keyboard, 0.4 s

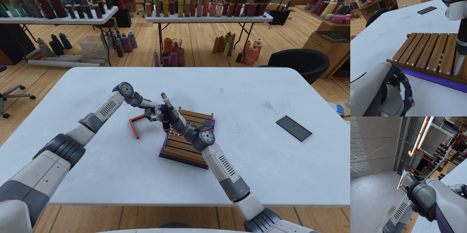R -90 400 358, -95 -25 -19, -14 -20 97, 0, tips 67 95 78, 21 36 76, 5 35 74, -11 33 71, -29 45 71. L -96 593 479, 17 94 -31, -87 0 -48, 0, tips 18 -41 106, 20 -52 107, 7 -45 62, -10 -43 56, -22 -42 51. Base. Head 0 49. Camera 648, 0 76 65, 100 0 0

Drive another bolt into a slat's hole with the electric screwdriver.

R> f1 s1
